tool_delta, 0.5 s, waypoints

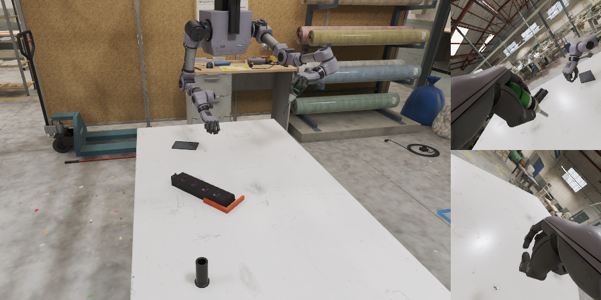R -60 716 1608, 1 97 -23, 64 -18 -75, 0, tips 15 36 108, 22 57 110, 5 43 74, -11 40 66, -27 37 60. L 359 446 1548, -44 88 -17, 81 47 35, 29, tips 15 -24 124, 22 -68 125, 5 -68 125, -12 -43 56, -28 -40 51. Base. Camera 831, 1 45 89, 100 -2 0

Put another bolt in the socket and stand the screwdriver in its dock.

R470452510519501528501t500500500i500499500m500500501r500500500l500500500 L500499499500500500485t503469489i500514496m499515494r500500500l500500500
